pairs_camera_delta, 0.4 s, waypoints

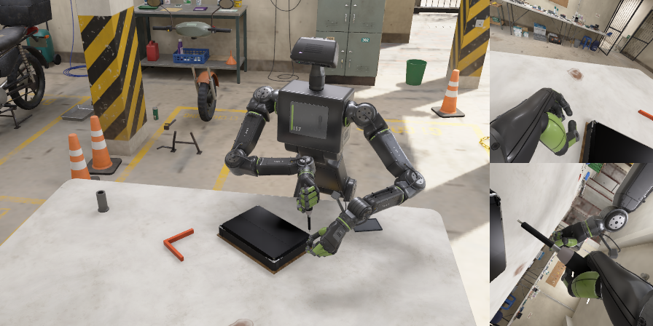R 184 156 1675, -67 49 -55, 73 34 -59, 0, tips 35 63 103, 20 37 69, 6 35 69, -9 31 64, -22 32 59. L 211 288 1630, -74 42 52, 23 -58 79, 2, tips 18 -35 106, 18 -60 108, 6 -43 74, -10 -40 66, -21 -39 59. Base. Camera 1147, -1 -88 -47

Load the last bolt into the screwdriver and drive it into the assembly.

R: position x=+18 y=+4 z=+17 rotation rx=+0.1 ry=-3.6 rz=+3.3 thumb thumb_x=+0 thumb_y=+2 thumb_z=-1 index index_x=-1 index_y=+8 index_z=-11 middle middle_x=-1 middle_y=+12 middle_z=-10 ring ring_x=-1 ring_y=+11 ring_z=-14 little little_x=+0 little_y=+9 little_z=-7 | L: position x=+6 y=-4 z=-4 grip=+1 thumb thumb_x=+0 thumb_y=+1 thumb_z=+0 index index_x=+0 index_y=+0 index_z=+0 middle middle_x=+0 middle_y=+0 middle_z=+0 ring ring_x=+0 ring_y=+0 ring_z=+0 little little_x=+0 little_y=+0 little_z=+0 | base forward=+0 left=+0 turn_left=+0.0
